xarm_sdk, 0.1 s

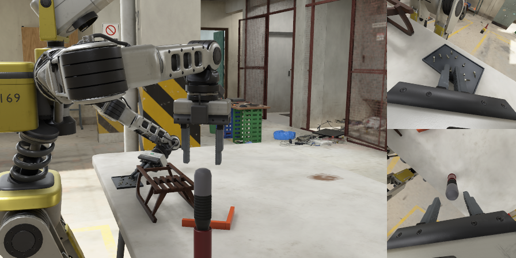R 312 -345 249, 0 0 -100, 87 -50 0, 56. L 308 369 21, -78 -42 -46, -47 88 0, 12. Base. Camera 22 -1134 447, 32 93 -16, 95 -32 0
right.set_servo_cartesian([312.1, -344.9, 248.9, -179.9, 0.1, 60.0])
right.set_gripper_position(432)
left.set_servo_cartesian([308.0, 368.6, 21.0, 179.9, -62.4, -151.7])
left.set_gripper_position(91)
base.move(0.0, 0.0, 0.0)

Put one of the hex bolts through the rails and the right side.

left.set_servo_cartesian([306.9, 368.5, 19.0, 179.9, -62.4, -151.7])
